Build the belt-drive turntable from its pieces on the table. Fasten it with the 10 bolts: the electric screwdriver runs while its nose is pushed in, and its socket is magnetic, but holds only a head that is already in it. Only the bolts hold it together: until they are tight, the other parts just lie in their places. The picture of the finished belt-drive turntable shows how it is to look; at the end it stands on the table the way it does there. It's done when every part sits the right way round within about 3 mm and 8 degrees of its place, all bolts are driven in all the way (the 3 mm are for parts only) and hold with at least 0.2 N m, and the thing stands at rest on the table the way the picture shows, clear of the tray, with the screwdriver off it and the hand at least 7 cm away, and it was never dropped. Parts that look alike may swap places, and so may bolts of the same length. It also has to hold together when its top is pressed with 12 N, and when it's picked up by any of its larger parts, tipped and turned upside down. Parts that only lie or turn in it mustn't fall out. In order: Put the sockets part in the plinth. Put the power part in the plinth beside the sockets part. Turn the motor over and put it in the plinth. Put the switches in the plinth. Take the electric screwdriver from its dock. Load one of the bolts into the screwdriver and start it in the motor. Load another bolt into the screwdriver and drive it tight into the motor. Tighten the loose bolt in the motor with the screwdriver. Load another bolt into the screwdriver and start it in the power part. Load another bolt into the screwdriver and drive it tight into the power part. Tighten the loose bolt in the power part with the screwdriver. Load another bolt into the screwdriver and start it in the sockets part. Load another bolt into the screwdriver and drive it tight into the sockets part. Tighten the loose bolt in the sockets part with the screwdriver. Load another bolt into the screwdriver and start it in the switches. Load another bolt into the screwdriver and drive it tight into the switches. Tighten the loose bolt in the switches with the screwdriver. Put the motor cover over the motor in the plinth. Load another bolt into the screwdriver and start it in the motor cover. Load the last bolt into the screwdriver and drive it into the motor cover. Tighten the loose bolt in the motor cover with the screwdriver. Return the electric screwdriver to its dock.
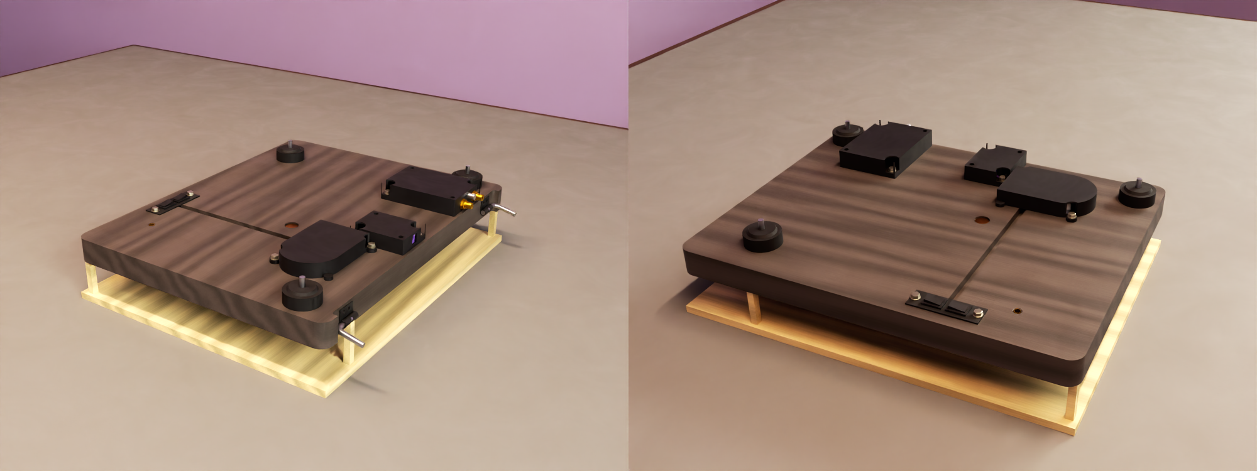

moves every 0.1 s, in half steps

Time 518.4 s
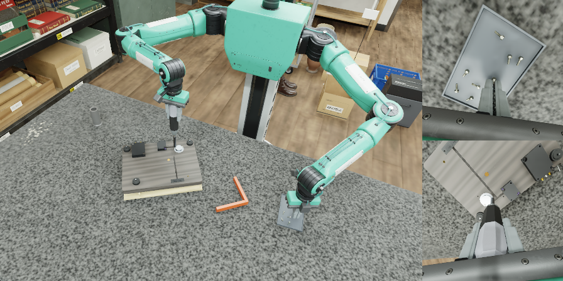C544 R476693480500600500405500532032e422649555 L598749407500600498600500504001e669663462

R509450502 L501474504
R533456499 L497450507500498502500
R564468494 L491430514503494505500
R590480490 L470438538513482520500
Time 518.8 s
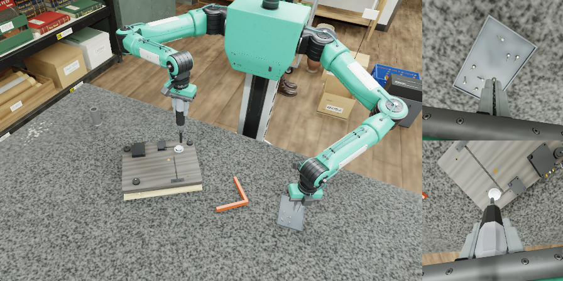C544 R485685479500600500405500532032e425646550 L596738409497600499600503508001e671660462

R602484489e544494431 L448464569521468536500
R606486490 L432484589529460545500
R607486492 L428488596533456548500
R605486493 L424488597539458546500
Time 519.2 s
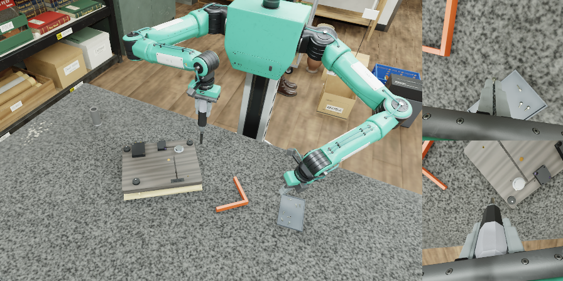C544 R507683477500600500405500532032e435645536 L582734427465593514588528539001e678662467

R604484489e562490431 L421486596543460546500e521530520
R602486489 L421486594547462543500
R603486493 L424484591551464542500
R589484496e560472449 L424482591554466539500
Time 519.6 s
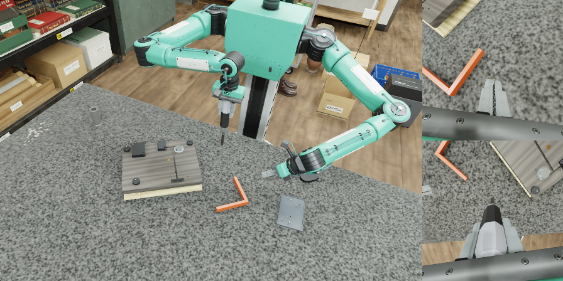C544 R526681474500600500405500532032e448643522 L568732443438574526567533566001e682669472

R571486496e547456463 L425480593556470539500
R549486497 L427478593557474536500
R534490498 L429478592559478536500
R523496501 L438482580554484529500
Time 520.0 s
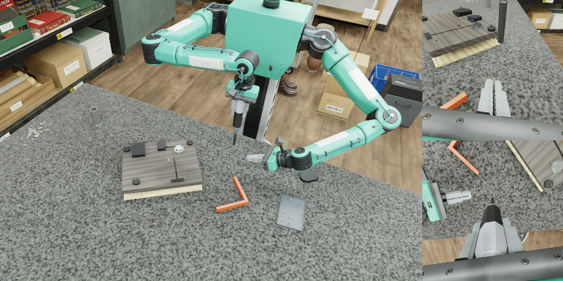C544 R539679473500600500405500532032e457637515 L551727464415537537544512589001e682679477

R515494501 L449482565542490523500
R509494502 L460486548528494516500
R505494503 L469492534514498509500
R503494503 L476494520505500503500
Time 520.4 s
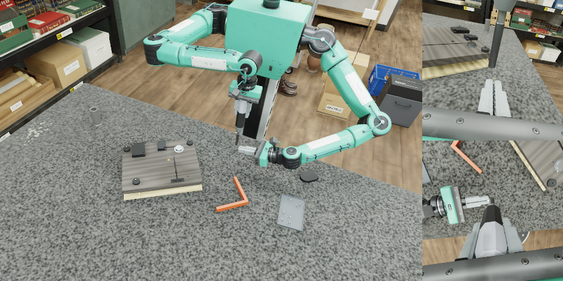C544 R541679473500600500405500532032e459637514 L543725473411522539540500592001e678689481

L484496510
L487498507
L491498506
L495498505
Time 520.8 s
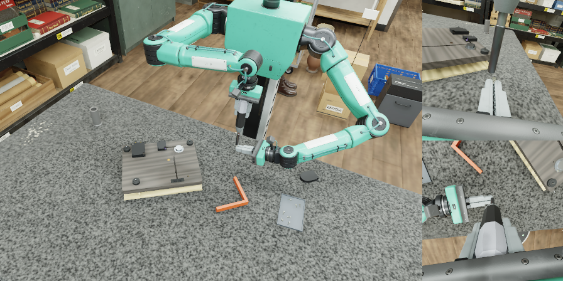C544 R541679473500600500405500532032e459637514 L541724474411522539540500592001e676690480

hold
hold
hold
hold
R498496502
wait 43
L498496500
L495492495
L494490493
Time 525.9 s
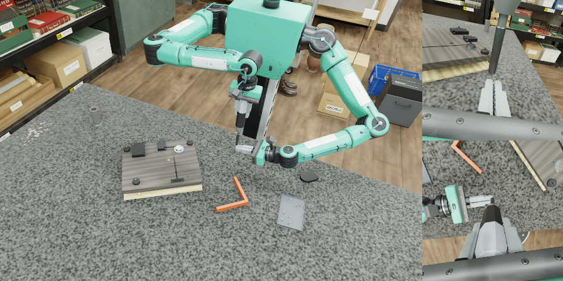C544 R541679473500600500405500532032e459637514 L541724473411522539540500592001e676690480

L495490495
L498490498
L498488500
L498488502
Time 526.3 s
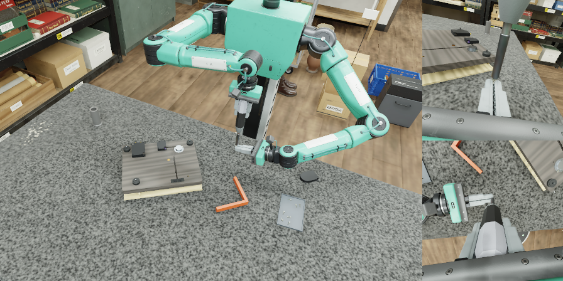C544 R541679473500600500405500532032e459637514 L540723472411522539540500592001e676689479

L499488504
L497486505
L497484505
L497484505
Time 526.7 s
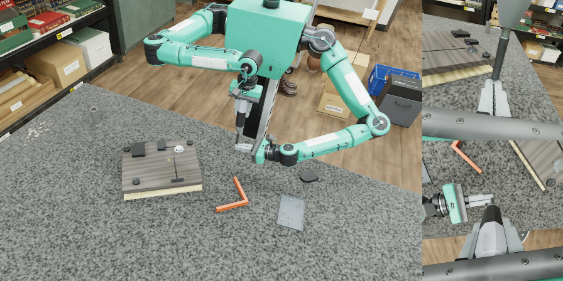C544 R541678473500600500405500532032e459637514 L540721472411523539540500592001e676688478

hold
L498492502
L500500502
L500506502
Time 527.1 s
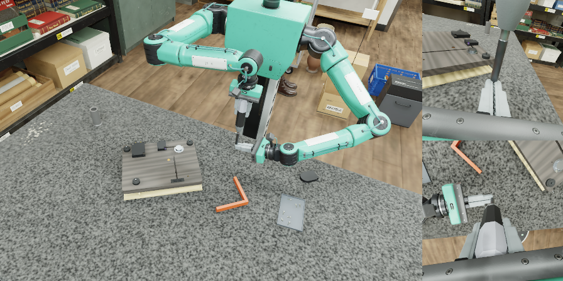C544 R541678473500600500405500532032e459637514 L540720472411523539540500592001e676688478

L500504502
hold
hold
hold
hold
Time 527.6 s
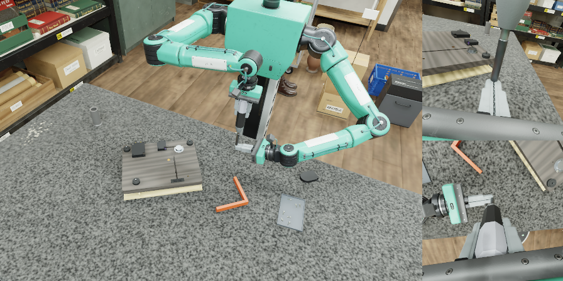C544 R541679473500600500405500532032e459637514 L540721472411522539540500592001e676689479

hold
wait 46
L498500502500500500514
L498500502500500500509
hold
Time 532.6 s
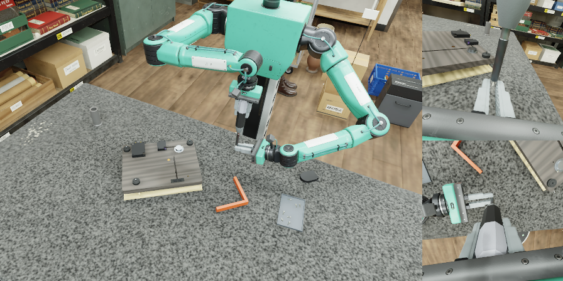C544 R541679473500600500405500532032e459637514 L540721472411522539540500592009e676689479

hold
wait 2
L504496501
L518494496
L533496484494500499500
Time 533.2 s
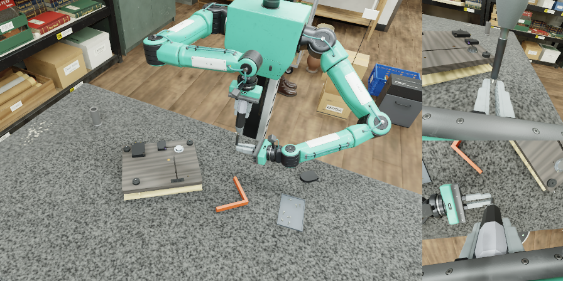C544 R541679473500600500405500532032e459637514 L542721472411522539540500592009e677688480

L548500469473506500500
R495496503 L553504455454512498500
R479498507 L544510451440518497500
R457500510 L534512451432524497500e502470483
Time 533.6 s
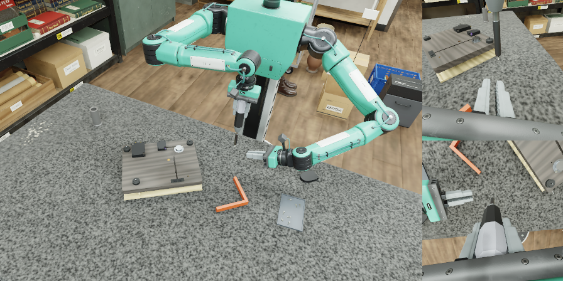C544 R538679473500600500405500532032e458637515 L553723462415536538549530582009e682683480

R427502514 L529514455430528497500
R405504517 L530514452431530495503
R392506520 L532516452433534495503
R388504523 L532514452435538494496
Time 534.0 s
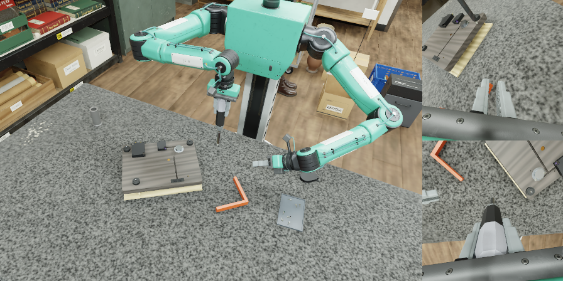C544 R518681476500600500405500532032e444640525 L559726451424556533565561545007e682678477

R386502524 L533516454437542494500e487480480
R386502522 L533516454439544491500
R387506519e442502577 L533514454441546491500
R389508519 L532514452444550490500
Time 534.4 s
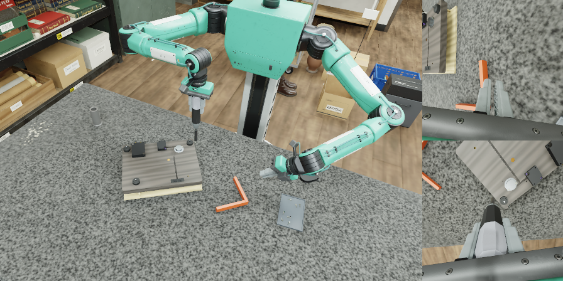C544 R495682480501600500405501532032e430641542 L566730440438574527575566492007e680674473

R389508519 L530512452448552489500
R389510519 L530514452450554487500
R391506518 L532510452452556486500
R398504519 L534510451454558486500
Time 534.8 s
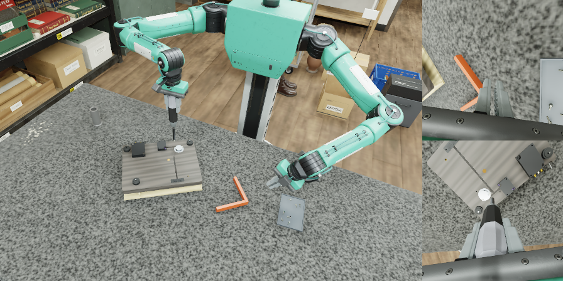C544 R472685484501600500405500532032e421642558 L573733430455587520566548442007e676671470

R410504518 L536510451457560483500
R425504513e485498540 L536510451461562480500
R448510508 L533508447465564481500
R470512505 L535508447468566478500e468484475
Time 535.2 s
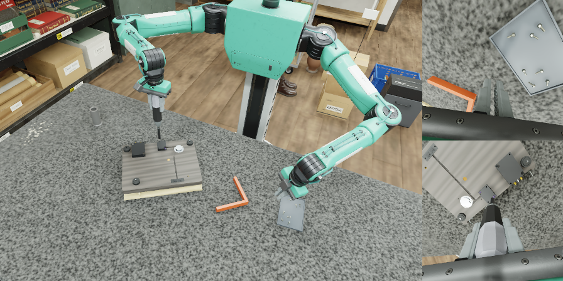C544 R458688486501600500405501532032e417643568 L580735419474596511536520409007e671669466

R488514503 L536508449472566478500
R497510503 L534512451476564477500
R500506502 L530520460481556478500
R500504502500500500500 L524526468486546483500
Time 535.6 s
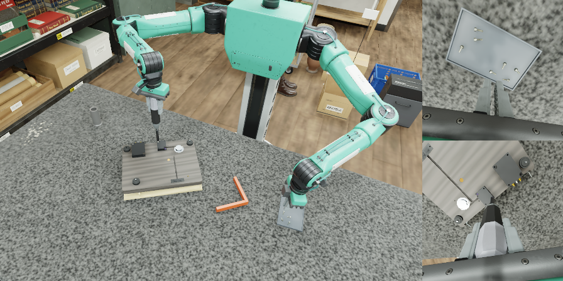C544 R457690486500600500405500532032e416644569 L586738410492600504499504400007e666666462

L518532481491530488500
L512530491494516493500
L506524499
L504516501500502500500
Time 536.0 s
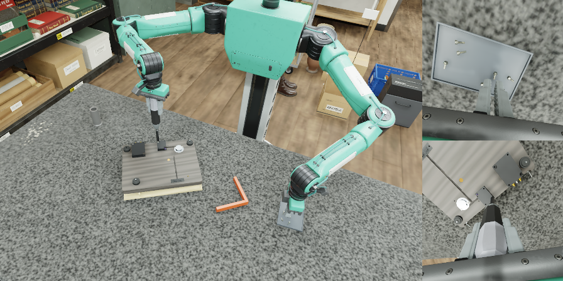C544 R456691486500600500405500532032e416644569 L589745407498600501484500401007e663668461

L502510502
L500504502
L500502502
hold
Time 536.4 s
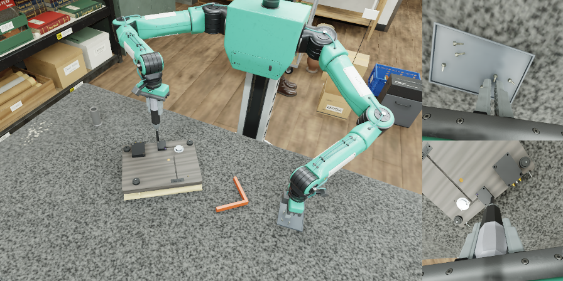C544 R456691486500600500405500532032e416644569 L589746407498600501484501401007e663669462

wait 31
L500500502
L500504500498500500500
L500508500
L500508500
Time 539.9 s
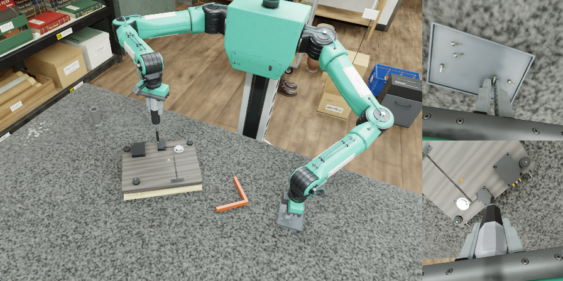C544 R456691486500600500405500532032e416644569 L589747407498600501484500401007e662669462

L500508502
L502508502
hold
L500498502
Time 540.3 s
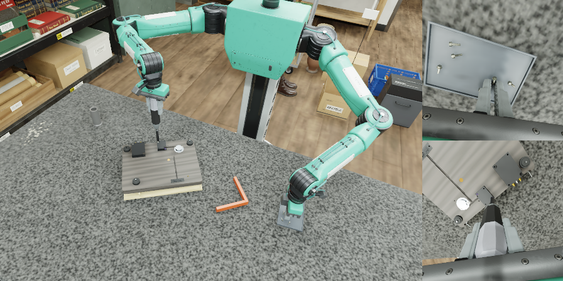C544 R456691486500600500405500532032e416644569 L589749406497600500484500401007e662670462

hold
hold
hold
L502498502
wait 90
R500498502
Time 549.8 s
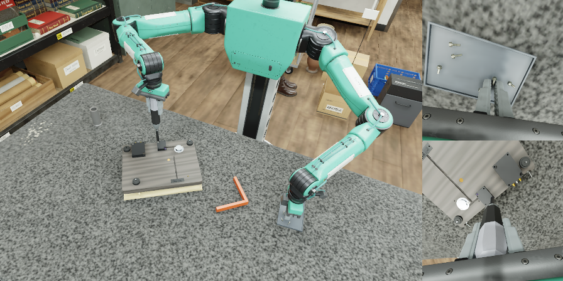C544 R456691486500600500405500532032e416644569 L589749406498600500484500401007e662670462

hold
R500500502
R500500502
hold
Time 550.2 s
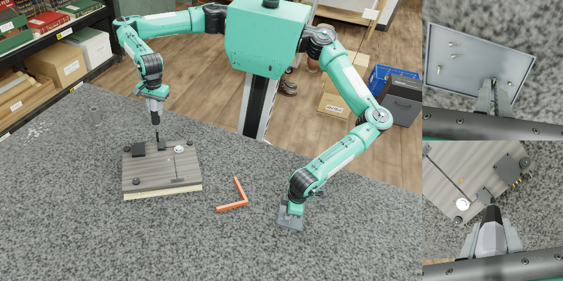C544 R456692486500600500405500532032e416645569 L589749406498600500484500401007e662670462

hold
R502496502
hold
R503496503
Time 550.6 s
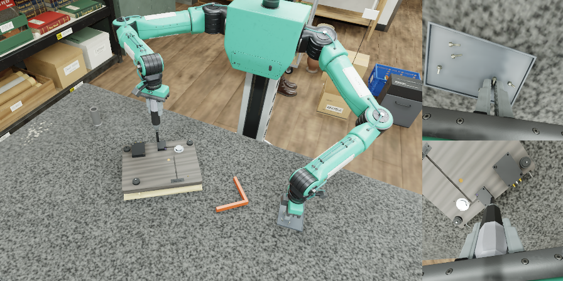C544 R456692486500600500405500532032e416645569 L589749406498600500484500401007e662670462

hold
R501496504
R500498502
R502498502
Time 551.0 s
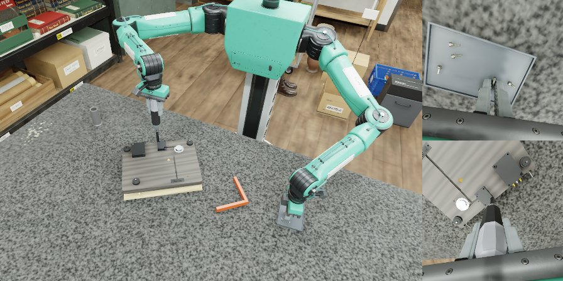C544 R456692486500600500405500532032e416645569 L589749406498600500484500401007e662670462

hold
R502498502
hold
R502498502
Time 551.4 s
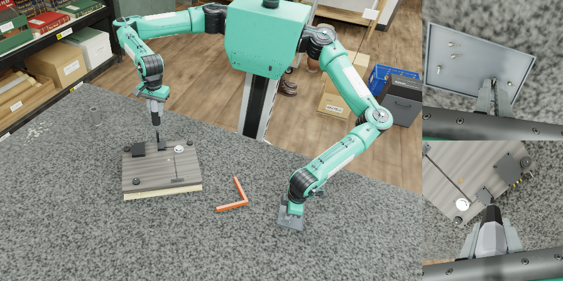C544 R457693486500600500405500532032e416645569 L589749406498600500484500401007e662670462

R502498502
hold
hold
hold
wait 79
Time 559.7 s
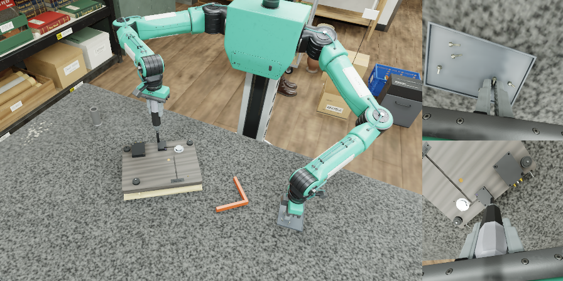C544 R457693486500600500405500532032e416645569 L589749406498600500484500401007e662670462

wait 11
R501494504
R499494504
hold
R500498502
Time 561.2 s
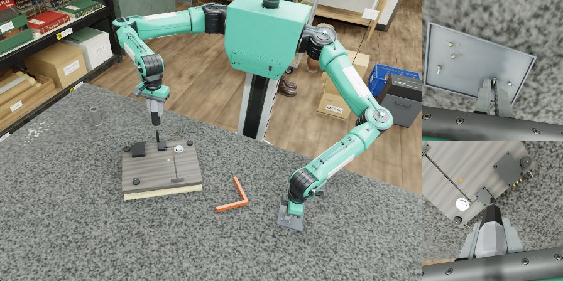C544 R457693486501600500405500532032e416645569 L589749406498600500484500401007e662670462

hold
hold
hold
hold
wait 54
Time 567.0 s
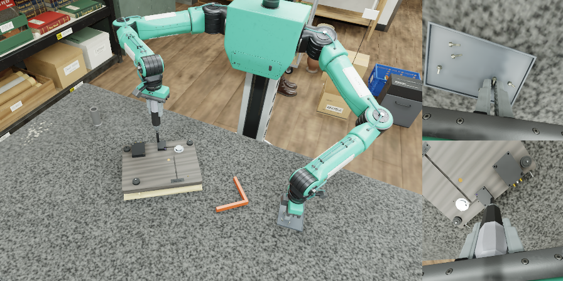C544 R457693486500600500405500532032e416645569 L589749406498600500484500401007e662670462

hold
hold
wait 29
R501498504
R501500504
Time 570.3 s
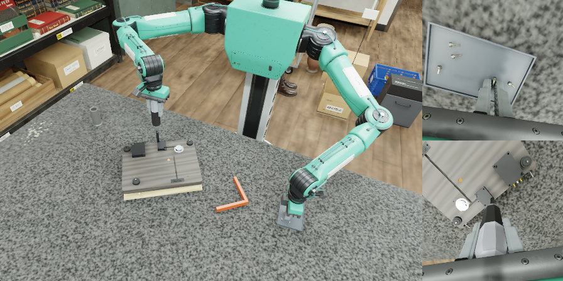C544 R457693486500600500405500532032e416645569 L589749406498600500484500401007e662670462

R501504504
R502508502
hold
hold
